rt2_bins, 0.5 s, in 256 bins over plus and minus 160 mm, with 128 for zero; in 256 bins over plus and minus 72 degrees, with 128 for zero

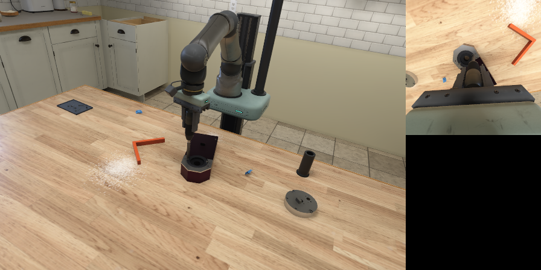R 689 119 190, 1 0 -100, -18 -98 -1, 30. Base. Camera 1334 464 617, -77 -35 -53, -46 88 8

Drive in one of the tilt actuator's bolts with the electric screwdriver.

0 131 129 128 128 128 128 255 128 128 128
